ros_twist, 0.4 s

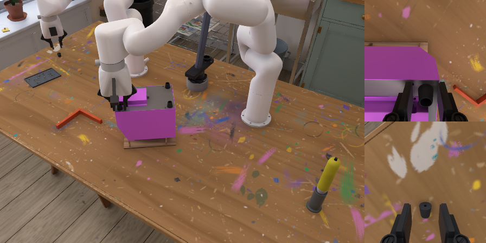R 167 -774 69, -6 -10 -99, -85 53 0, 34. L 496 -24 215, 0 0 -100, 63 -77 0, 31. Camera 1132 648 928, -63 -41 -66, -55 84 1

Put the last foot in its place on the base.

right_twist: {linear: {x: -0.001, y: 0.000, z: -0.003}, angular: {x: 0.00, y: 0.00, z: 0.00}}
right_gripper: {position: 0.034}
left_twist: {linear: {x: 0.000, y: 0.000, z: 0.000}, angular: {x: 0.00, y: 0.00, z: 0.00}}
left_gripper: {position: 0.030}
